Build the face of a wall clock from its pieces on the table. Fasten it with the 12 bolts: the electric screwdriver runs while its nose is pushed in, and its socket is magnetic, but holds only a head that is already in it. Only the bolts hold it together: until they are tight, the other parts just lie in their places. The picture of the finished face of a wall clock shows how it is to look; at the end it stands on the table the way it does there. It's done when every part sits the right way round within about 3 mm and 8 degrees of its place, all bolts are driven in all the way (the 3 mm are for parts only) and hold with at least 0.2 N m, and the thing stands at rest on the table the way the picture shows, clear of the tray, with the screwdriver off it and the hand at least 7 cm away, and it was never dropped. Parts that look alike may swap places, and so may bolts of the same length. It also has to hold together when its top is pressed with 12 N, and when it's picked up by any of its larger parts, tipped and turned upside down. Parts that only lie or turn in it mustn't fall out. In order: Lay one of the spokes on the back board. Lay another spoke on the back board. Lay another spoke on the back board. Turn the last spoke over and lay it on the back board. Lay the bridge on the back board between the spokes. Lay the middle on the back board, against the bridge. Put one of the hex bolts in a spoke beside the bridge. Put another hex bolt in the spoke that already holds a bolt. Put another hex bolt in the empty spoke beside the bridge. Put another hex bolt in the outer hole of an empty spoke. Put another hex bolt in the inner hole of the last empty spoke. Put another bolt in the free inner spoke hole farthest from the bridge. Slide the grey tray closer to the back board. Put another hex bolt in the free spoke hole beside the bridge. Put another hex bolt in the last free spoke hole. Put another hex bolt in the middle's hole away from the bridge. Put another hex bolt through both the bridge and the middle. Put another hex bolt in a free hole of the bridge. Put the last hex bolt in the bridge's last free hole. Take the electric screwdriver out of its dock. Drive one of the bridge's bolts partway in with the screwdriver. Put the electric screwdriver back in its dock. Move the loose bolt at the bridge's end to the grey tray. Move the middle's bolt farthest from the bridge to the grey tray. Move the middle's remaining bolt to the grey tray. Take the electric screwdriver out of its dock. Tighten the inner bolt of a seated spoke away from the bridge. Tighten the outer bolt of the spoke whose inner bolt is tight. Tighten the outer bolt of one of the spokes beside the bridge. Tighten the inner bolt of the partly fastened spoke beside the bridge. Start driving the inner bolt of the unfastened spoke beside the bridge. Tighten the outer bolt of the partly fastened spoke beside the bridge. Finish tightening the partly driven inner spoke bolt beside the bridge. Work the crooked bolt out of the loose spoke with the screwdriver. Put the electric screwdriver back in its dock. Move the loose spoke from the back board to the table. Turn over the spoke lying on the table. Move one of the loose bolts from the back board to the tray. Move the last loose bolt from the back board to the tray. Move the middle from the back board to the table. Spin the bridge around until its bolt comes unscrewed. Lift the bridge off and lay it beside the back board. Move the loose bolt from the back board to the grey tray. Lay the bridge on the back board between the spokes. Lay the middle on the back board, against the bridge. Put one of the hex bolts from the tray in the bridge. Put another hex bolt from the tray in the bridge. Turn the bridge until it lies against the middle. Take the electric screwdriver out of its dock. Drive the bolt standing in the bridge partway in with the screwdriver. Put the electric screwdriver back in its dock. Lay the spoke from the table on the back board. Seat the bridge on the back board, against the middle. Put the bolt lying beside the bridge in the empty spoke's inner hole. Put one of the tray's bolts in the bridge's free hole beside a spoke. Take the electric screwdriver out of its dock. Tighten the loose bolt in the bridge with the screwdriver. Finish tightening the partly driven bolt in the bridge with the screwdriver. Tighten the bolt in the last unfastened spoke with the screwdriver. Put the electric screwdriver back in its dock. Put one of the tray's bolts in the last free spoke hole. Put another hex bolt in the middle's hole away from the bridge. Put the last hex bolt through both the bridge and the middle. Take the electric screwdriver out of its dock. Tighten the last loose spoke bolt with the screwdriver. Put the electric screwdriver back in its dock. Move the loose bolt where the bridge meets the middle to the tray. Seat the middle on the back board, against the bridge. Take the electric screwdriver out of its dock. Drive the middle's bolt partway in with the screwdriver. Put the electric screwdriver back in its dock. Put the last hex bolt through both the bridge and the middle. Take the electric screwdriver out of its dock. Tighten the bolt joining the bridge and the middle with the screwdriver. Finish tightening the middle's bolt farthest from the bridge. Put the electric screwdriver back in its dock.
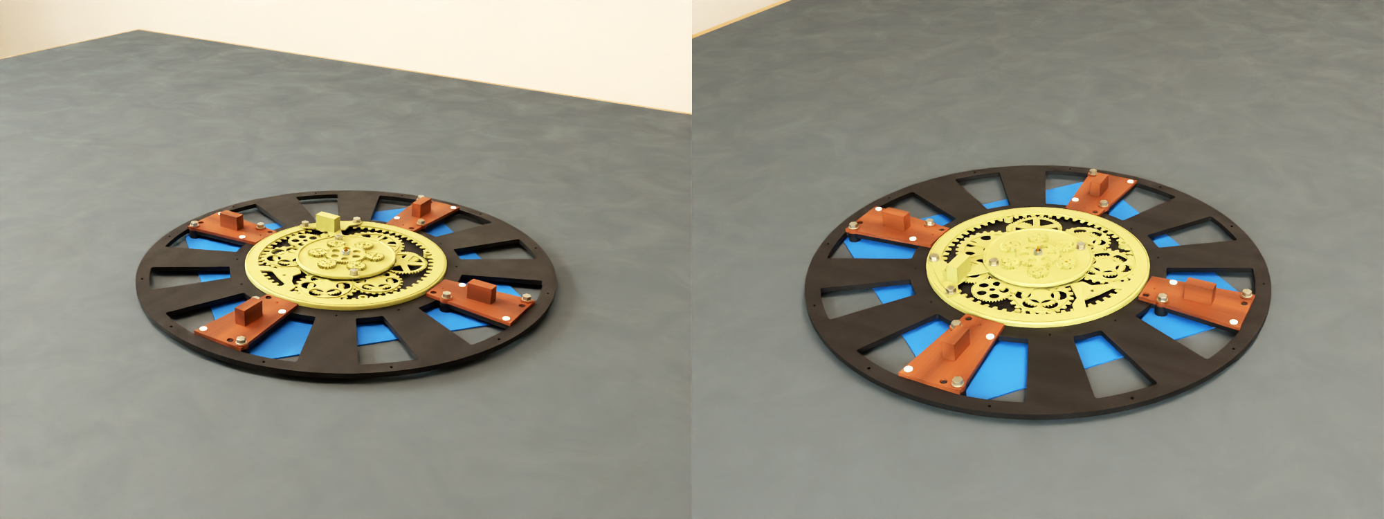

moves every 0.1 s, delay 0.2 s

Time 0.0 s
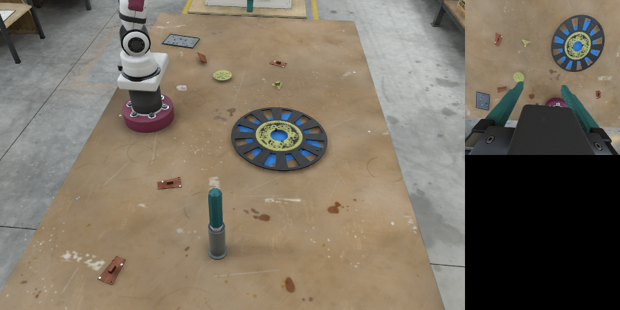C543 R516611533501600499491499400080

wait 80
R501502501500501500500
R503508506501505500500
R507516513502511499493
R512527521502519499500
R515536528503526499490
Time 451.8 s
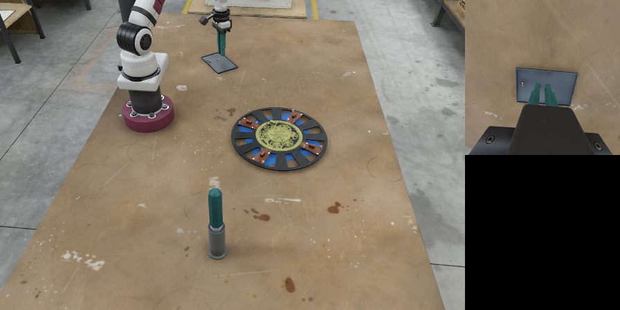C543 R491690604502600499553499415010

hold
hold
hold
hold
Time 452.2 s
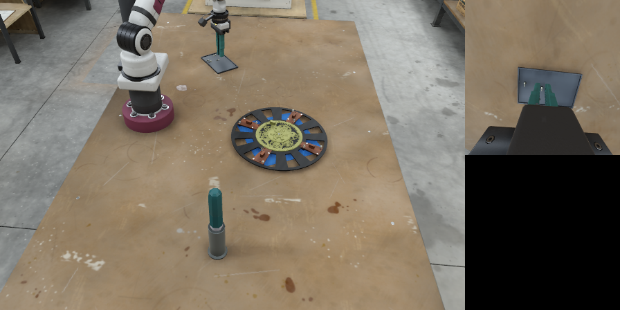C543 R490691605502600500553499415010

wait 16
R500501500
R497504499
R494507497
R494508496
R496508497
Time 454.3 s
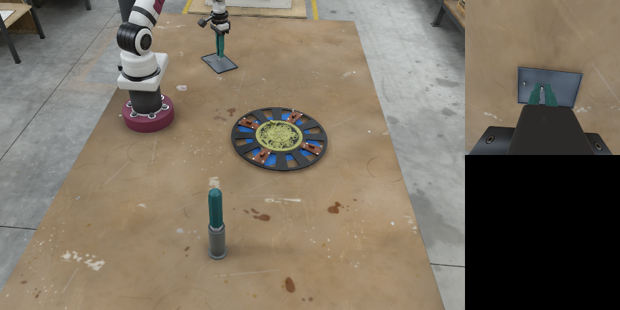C543 R490692605502600500553499415010

R497507499
R499506500
R500505500
R500504500
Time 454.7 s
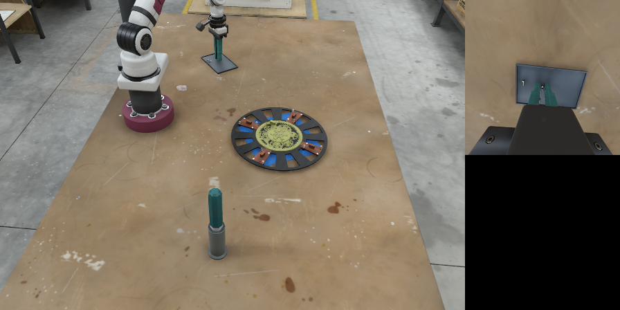C543 R488696604502600500553499415010

hold
R500501500500500500490
hold
hold
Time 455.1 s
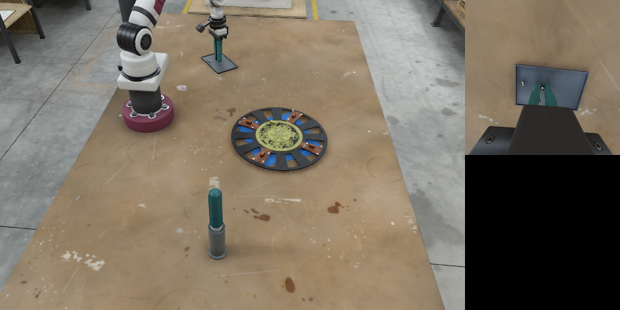C543 R488697604502600500553499415010

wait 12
R500499499
R500495499
R500492500500504500500
R500493500500509500500
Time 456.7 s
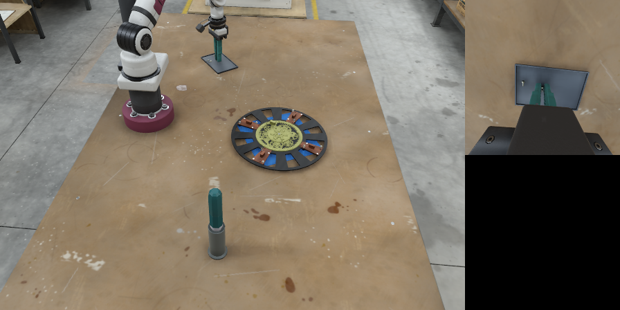C543 R488697604502600500553499415006

R500495500500513500500
R500498500500516500500
R500500500500518500500
R500500500500519500500
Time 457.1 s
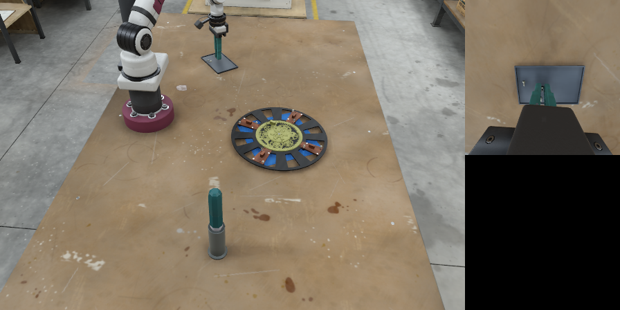C543 R488694603502600500541499409006

R500500500500518500500
R500501500500517500500
R500503500500513500500
R500506500500508500500
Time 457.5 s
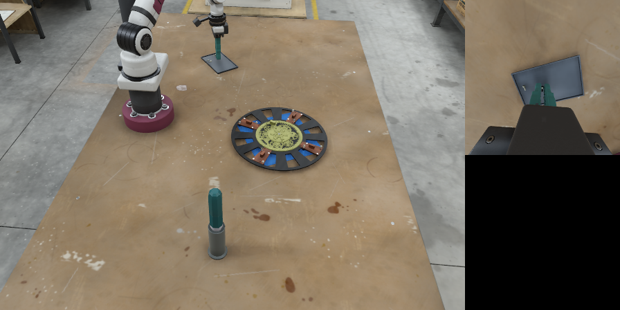C543 R488694603502600499515499401006

R500507500500504500500
R500506500
R500504499
hold
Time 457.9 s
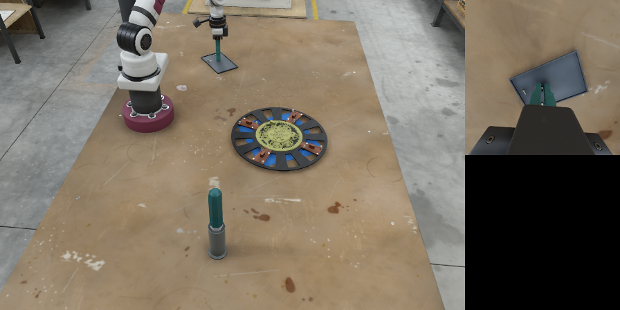C543 R488696603502600499504499400006

hold
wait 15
R500501500500500500514
R500501500500500500504
hold
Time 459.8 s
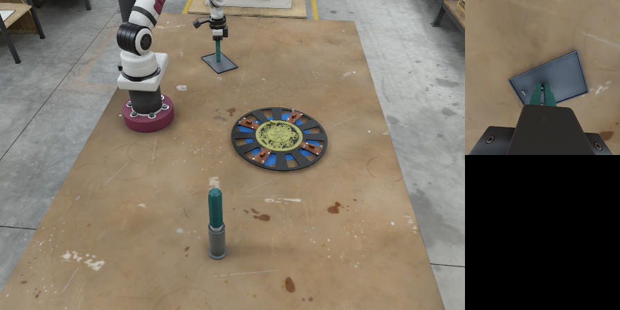C543 R488697603502600499504499400006

hold
hold
R500499500
R500496500499499500500
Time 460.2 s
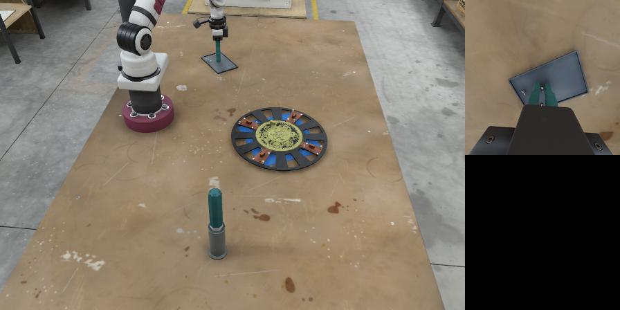C543 R488697603502600499504499400010

R500492501500495500500
R500490501500489501500
R499492500500480501500
R499495500500471502500
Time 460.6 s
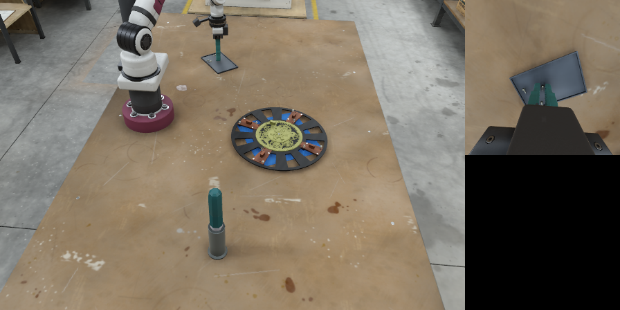C543 R488695603502600499509499400010

R499497499500466502500
R499497499501465502500
R499497500501464502500
R499498500501464502500
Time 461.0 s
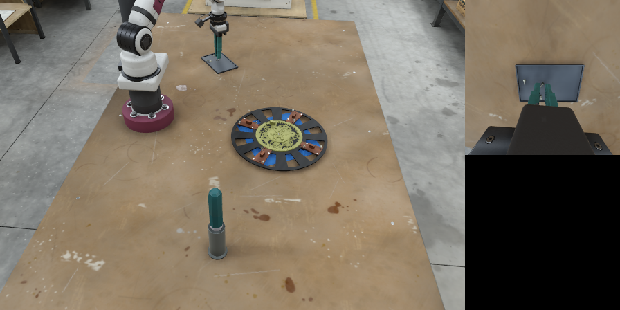C543 R488692603499600500549500413010

R499498500502464502500
R500497500502464502500
R499497500502464502500
R499497500502464502500
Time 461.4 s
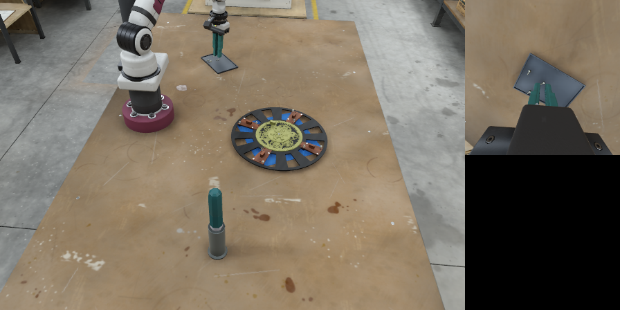C543 R487691604496600501586504449010

R499497500503464502500
R499497500503464502500
R499497500503464502500
R499497501504464502500
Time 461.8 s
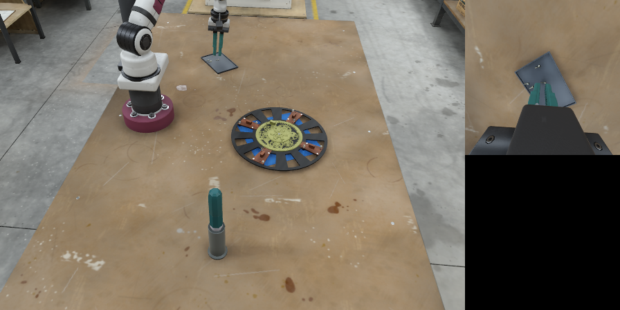C543 R487690604492600501600508499010

R499497500504464502500
R499497500504464502500
R499497500504464502500
R498497500505464502500
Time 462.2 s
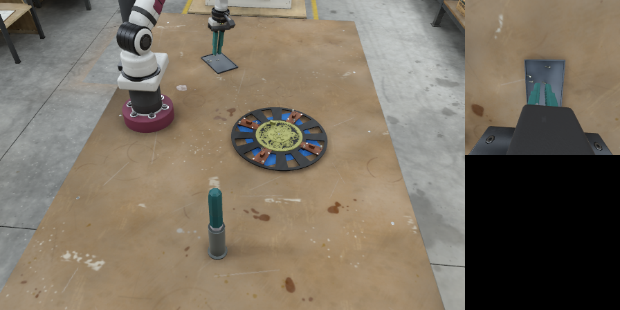C543 R486689605488599502586509550010

R499497500505464502500
R499497499505465502500
R499497500506465502500
R499498500506465502500
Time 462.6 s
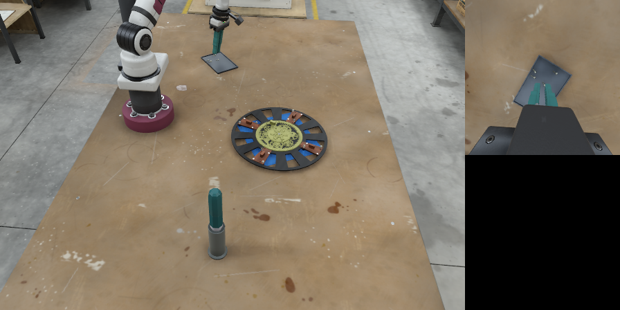C543 R486687605484599501550507587010

R499502501505470502500
R499507500504476502500
R500510500503485501500
R500510500
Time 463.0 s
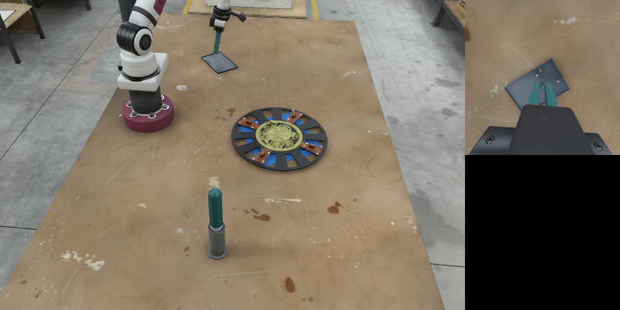C543 R485688605481598501506501600010

R500507500
R500503500500500500500
hold
hold
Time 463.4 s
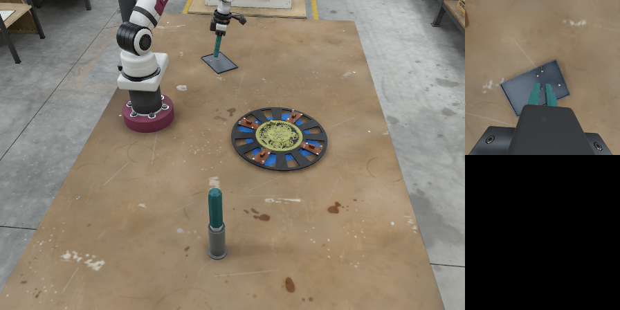C543 R485691605480598501496499600010

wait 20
R504503500
R509506500499499500500
R510508500
R508508499
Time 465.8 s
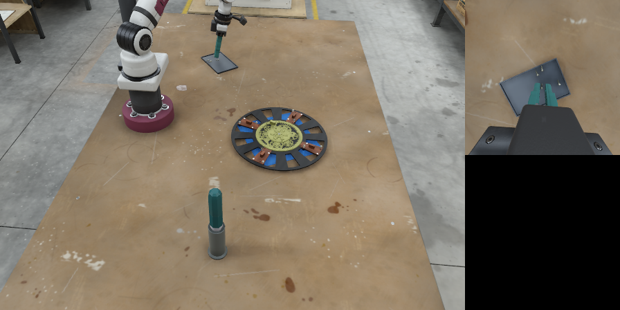C543 R485691605480598501496499600010

R505507500
R502507500
hold
R500501500
